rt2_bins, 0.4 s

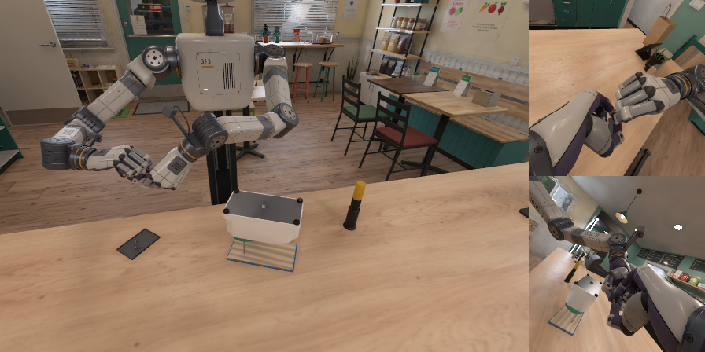R 547 -244 298, 18 68 -71, 27 66 70, 7, tips 17 28 106, 18 57 109, 7 43 75, -10 40 66, -21 39 60. L 540 -248 287, -57 -59 -57, -81 48 32, 0, tips 18 -39 106, 19 -52 108, 6 -45 64, -10 -43 57, -22 -41 52. Base. Camera 1192 -97 687, -81 22 -55, 25 97 2

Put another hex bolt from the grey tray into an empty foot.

0 128 128 128 128 128 128 255 129 132 127 128 126 126 128 128 126 128 128 126 128 128 126 128 128 128 128 128 128 254 128 128 128 128 129 127 128 128 128 128 128 128 128 128 128 128 128 128
